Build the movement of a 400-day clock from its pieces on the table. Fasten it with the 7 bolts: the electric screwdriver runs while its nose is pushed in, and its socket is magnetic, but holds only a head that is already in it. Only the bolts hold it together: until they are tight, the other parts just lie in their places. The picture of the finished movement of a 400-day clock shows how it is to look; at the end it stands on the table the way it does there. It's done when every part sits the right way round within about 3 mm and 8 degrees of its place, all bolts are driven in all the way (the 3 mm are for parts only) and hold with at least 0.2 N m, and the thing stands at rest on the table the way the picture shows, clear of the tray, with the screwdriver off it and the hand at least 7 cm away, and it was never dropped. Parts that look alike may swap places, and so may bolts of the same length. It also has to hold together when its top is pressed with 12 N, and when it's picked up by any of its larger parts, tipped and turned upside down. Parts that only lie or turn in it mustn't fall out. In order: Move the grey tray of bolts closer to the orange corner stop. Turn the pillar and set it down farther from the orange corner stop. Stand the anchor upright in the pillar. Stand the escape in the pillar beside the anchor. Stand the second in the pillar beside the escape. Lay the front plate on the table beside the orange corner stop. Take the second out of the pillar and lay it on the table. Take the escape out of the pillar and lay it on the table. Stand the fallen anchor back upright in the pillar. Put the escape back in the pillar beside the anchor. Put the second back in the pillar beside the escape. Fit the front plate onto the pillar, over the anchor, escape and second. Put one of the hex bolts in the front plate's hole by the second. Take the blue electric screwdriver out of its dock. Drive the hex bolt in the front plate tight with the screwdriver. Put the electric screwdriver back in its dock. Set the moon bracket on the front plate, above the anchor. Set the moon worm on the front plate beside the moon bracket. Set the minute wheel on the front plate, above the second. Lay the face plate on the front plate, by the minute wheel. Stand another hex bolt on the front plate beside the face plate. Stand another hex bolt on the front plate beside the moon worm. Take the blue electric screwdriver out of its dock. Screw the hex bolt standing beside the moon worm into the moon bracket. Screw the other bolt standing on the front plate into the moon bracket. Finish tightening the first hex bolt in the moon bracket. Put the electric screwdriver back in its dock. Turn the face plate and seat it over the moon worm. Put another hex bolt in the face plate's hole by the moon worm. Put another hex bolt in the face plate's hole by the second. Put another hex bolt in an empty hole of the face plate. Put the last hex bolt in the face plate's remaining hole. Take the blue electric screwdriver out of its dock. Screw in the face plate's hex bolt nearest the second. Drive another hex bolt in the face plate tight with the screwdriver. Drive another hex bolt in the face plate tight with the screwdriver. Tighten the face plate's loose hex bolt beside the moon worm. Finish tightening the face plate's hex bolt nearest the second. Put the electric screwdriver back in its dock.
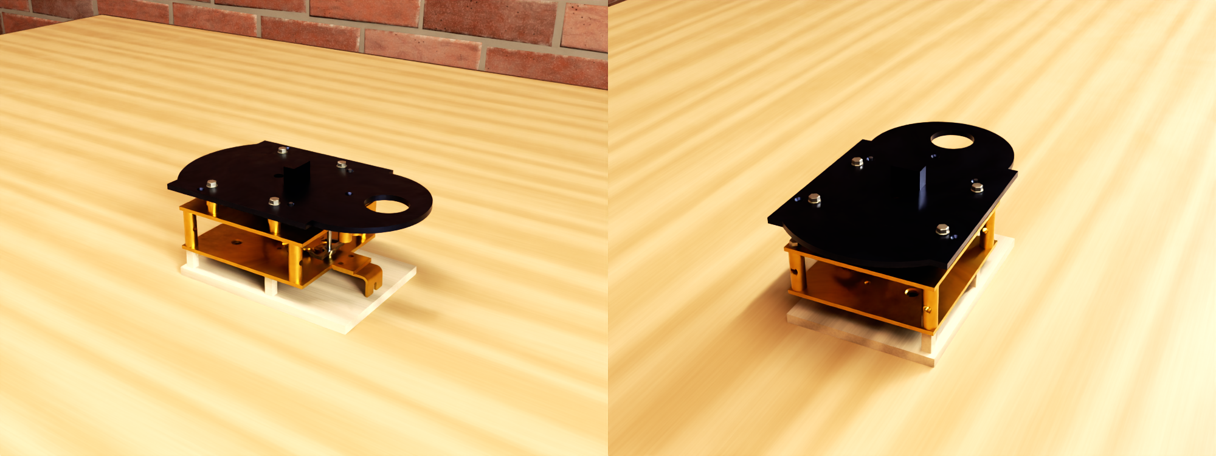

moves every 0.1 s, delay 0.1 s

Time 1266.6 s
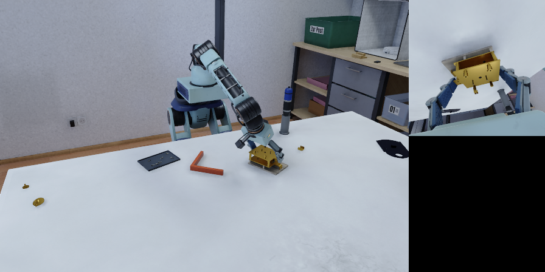C525 R562651531533583546426493567112e506564576

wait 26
R500500500500500500500
R500501500499500499500
R500501500498500498500
hold
hold
hold
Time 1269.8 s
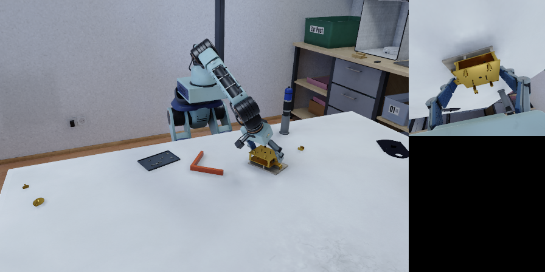C525 R562651531535583544426496567112e504563576

hold
hold
hold
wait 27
R500500500499500499500
hold
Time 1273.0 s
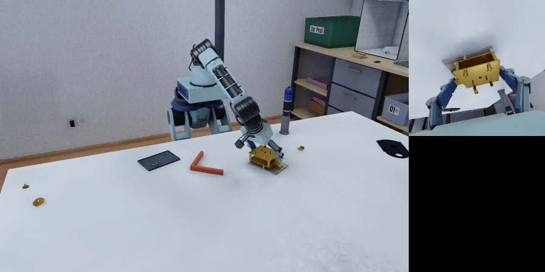C525 R562651531535583544426495567112e504563576

hold
hold
hold
hold
hold
hold
